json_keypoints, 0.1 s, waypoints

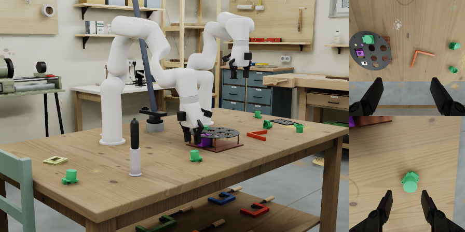R 540 -275 98, 5 9 -99, 99 -17 4, 58. L 419 196 316, 0 0 -100, 0 100 0, 89. Camera 1681 -1496 498, -70 69 -18, 70 72 0
{"right": {"points": [533.6, -285.2, 217.4, 501.4, -268.0, 96.6, 578.3, -281.1, 99.4]}, "left": {"points": [419.3, 196.3, 435.8, 419.1, 250.7, 315.8, 419.0, 141.7, 315.9]}}

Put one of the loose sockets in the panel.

{"right": {"points": [540.2, -286.7, 205.7, 511.1, -266.7, 84.6, 586.6, -285.5, 88.4]}, "left": {"points": [419.4, 196.4, 435.8, 419.1, 250.8, 315.7, 419.0, 141.8, 315.8]}}
